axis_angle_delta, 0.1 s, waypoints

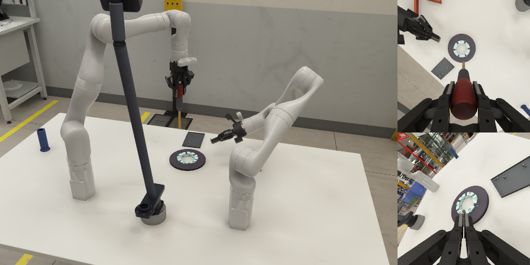R 472 -150 104, -31 85 -42, 79 -2 -62, 1. L 434 19 356, 1 0 -100, -77 64 0, 34. Camera -1002 -411 991, 85 20 -49, 24 -97 2

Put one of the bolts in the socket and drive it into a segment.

right position: -1.0 0.7 -0.2; rotation: 0.60 -0.71 0.36 19.5; gripper: 0.1
left position: 0.8 -7.7 -0.1; rotation: -0.18 -0.05 0.98 0.7; gripper: 2.4
